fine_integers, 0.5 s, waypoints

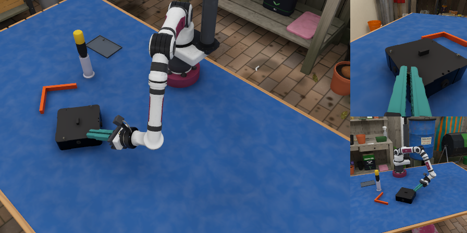R 473 28 63, 36 -88 -31, -93 -36 -8, 6. Camera 776 697 961, -47 -44 -77, -68 73 0
47301,2787,6316,17297,-12611,13290,578

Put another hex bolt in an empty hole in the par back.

47303,2785,6316,17300,-12609,13292,2078
